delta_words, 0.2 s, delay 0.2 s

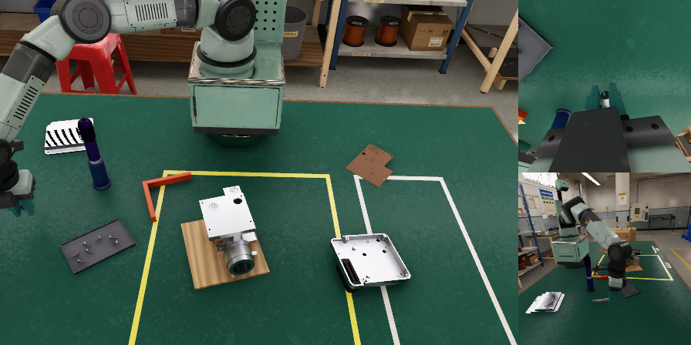R -515 807 680, -4 98 18, -98 0 -18, 19. Camera 869, 3 70 72, 100 -5 0

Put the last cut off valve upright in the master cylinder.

R right 65 up 67 tipnear 2 ccw 9 tipright 12 close 8
